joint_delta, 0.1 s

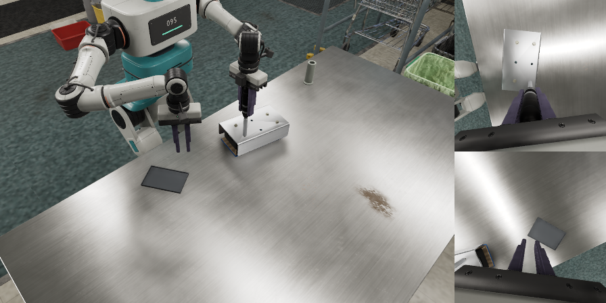R joints 81 53 -74 103 -93 101 -89, 458 -269 912, 0 0 -100, -68 -74 0, 22. L joints 78 -5 -53 62 59 -116 141, 523 -17 957, 1 0 -100, 100 -8 1, 30. Torso joints 318. Base. Camera 1125 -832 1745, -46 54 -70, 76 65 1

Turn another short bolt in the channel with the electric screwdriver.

R500498500496500500498500 L491500495495499506496484 B500500500
